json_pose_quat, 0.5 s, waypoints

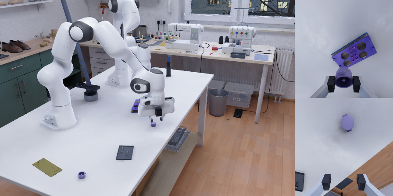R 629 -246 853, -1 -1 -100, 76 65 -1, 46. L 416 45 905, -1 1 -100, -30 -96 -1, 31. Camera 1158 -1452 1587, -40 82 -42, 90 42 -2
{"right": {"position": [0.629, -0.246, 0.853], "rotation": [0.002, -0.417, -0.909, 0.004], "gripper": 0.046}, "left": {"position": [0.416, 0.045, 0.905], "rotation": [0.004, -0.989, 0.150, 0.007], "gripper": 0.031}}

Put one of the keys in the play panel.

{"left": {"position": [0.386, -0.010, 0.834], "rotation": [0.000, -0.913, 0.408, 0.003], "gripper": 0.020}}
